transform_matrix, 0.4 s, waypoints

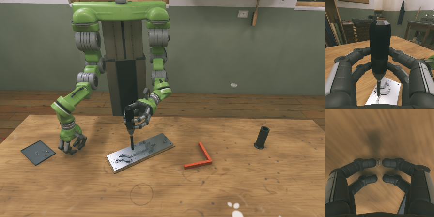R 492 -310 -2, -3 -3 -100, 70 -72 0, 9, tips 19 -13 130, 18 12 130, -18 13 131, -18 -13 131. L 610 -35 213, 70 -70 -12, -71 -71 0, 27, tips 18 21 146, 18 -22 146, -18 -22 146, -18 21 146. Base. Camera 1292 -64 717, -81 20 -55, 23 97 1
right matrix: 0.716 0.697 -0.029 0.492 0.697 -0.717 -0.033 -0.310 -0.044 0.004 -0.999 -0.002; gripper: 0.009; thumb: 0.019 -0.013 0.130; index: 0.018 0.012 0.130; middle: -0.018 0.013 0.131; ring: -0.018 -0.013 0.131
left matrix: 0.084 -0.709 0.701 0.610 -0.081 -0.706 -0.704 -0.035 0.993 0.002 -0.117 0.213; gripper: 0.027; thumb: 0.018 0.021 0.146; index: 0.018 -0.022 0.146; middle: -0.018 -0.022 0.146; ring: -0.018 0.021 0.146
base: 0.000 0.000 0.000

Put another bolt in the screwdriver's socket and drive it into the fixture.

right matrix: 0.716 0.697 -0.031 0.491 0.697 -0.717 -0.033 -0.310 -0.046 0.002 -0.999 -0.003; gripper: 0.004; thumb: 0.019 -0.009 0.131; index: 0.018 0.008 0.131; middle: -0.018 0.008 0.131; ring: -0.018 -0.008 0.131
left matrix: 0.080 -0.708 0.701 0.610 -0.080 -0.706 -0.704 -0.034 0.994 0.001 -0.113 0.213; gripper: 0.012; thumb: 0.018 -0.008 0.132; index: 0.018 0.020 0.122; middle: -0.018 0.019 0.123; ring: -0.018 -0.022 0.120
